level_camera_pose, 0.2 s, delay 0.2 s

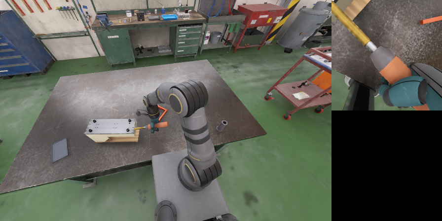R -62 622 278, 6 47 -88, 19 86 47, 0, tips 30 55 85, 17 30 60, 5 29 59. Base. Camera 1550, 0 80 59, 100 0 0
R485655319506547412519586547000t500500500i500500500m500500500 B500500500

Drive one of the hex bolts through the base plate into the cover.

R485657320506547412519586548000t498505497i501508485m500510488
